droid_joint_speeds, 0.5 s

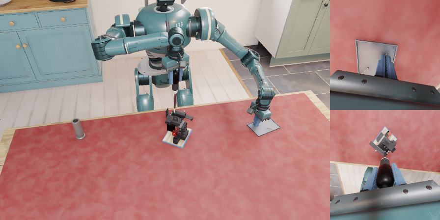R joints 105 17 -83 98 -74 99 -117, 399 -14 326, -1 0 -100, 34 -94 0, 34. L joints 25 51 -25 85 56 -91 -69, 449 418 15, 0 -2 -100, -99 -17 0, 3. Torso joints 388. Base. Camera 1342 -214 1029, -73 12 -68, 17 99 -1

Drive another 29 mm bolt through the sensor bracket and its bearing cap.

[-0.01, 0.00, -0.01, 0.00, -0.01, -0.01, 0.00, 1.00, 0.00, 0.00, 0.00, 0.00, 0.00, 0.00, 0.00, 0.95, 0.000, 0.000, 0.000, 0.000]
